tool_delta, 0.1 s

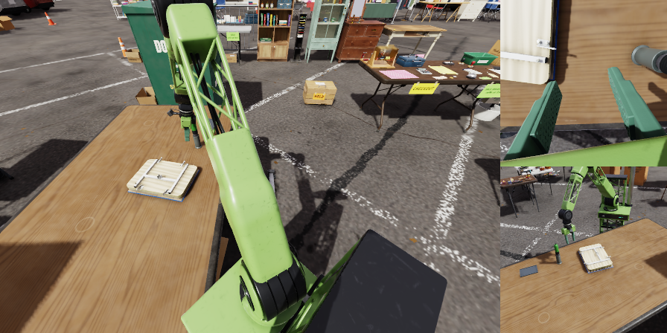R -342 612 847, -19 98 -1, -18 -3 98, 56. Base. Camera 790, 0 71 71, 100 0 0

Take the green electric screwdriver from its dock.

R497536469502495484500 B500500500
